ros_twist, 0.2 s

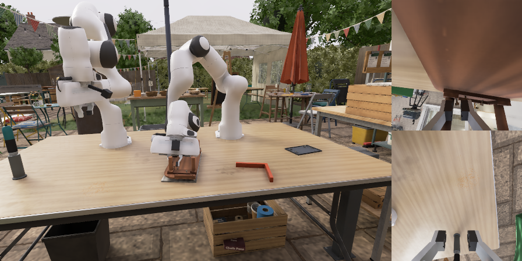R 520 -329 271, 0 0 -100, 96 -28 0, 30. L 524 -22 47, 58 -14 -80, 7 99 -12, 11. Camera 1301 -38 380, -96 13 -25, 14 99 -3

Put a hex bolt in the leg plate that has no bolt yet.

right_twist: {linear: {x: 0.000, y: 0.000, z: 0.000}, angular: {x: 0.00, y: 0.00, z: 0.00}}
right_gripper: {position: 0.030}
left_twist: {linear: {x: -0.018, y: 0.003, z: 0.040}, angular: {x: 0.00, y: 0.00, z: 0.00}}
left_gripper: {position: 0.011}
